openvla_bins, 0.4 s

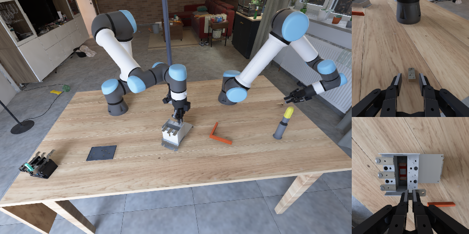R 24 11 908, 5 75 65, 50 -59 64, 7. L 780 -123 1163, -70 37 62, 30 -63 72, 37. Camera 760, -6 -76 -65

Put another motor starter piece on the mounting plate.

128 132 131 127 128 128 0 128 128 128 128 128 128 110
